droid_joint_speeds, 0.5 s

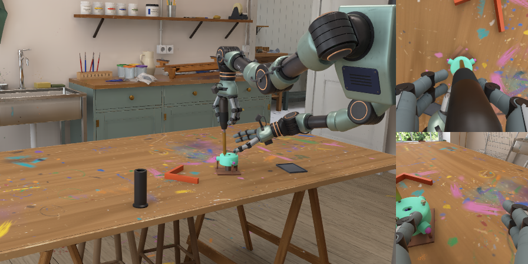R joints 33 -7 45 60 -41 2, 720 -12 88, 63 66 -41, 76 -64 13, 120, tips 0 -69 145, 12 68 147, -12 68 147. L joints 59 -14 44 -8 -104 -160, 663 98 206, 0 1 -100, 99 17 0, 41, tips 0 30 146, 12 -29 147, -12 -29 147. Torso joints 741. Base. Camera -784 1254 553, 80 -57 -21, -58 -82 3

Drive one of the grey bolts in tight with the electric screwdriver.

[0.00, 0.00, 0.00, 0.00, 0.00, 0.00, 0.05, 0.000, 0.000, 0.000, 0.000, 0.000, 0.000, 0.000, 0.000, 0.000, -0.01, 0.00, 0.03, 0.00, -0.02, -0.01, 0.65, 0.000, 0.000, 0.000, 0.000, -0.002, 0.000, 0.000, 0.000, 0.000, 0.000, 0.000, 0.000, 0.000]
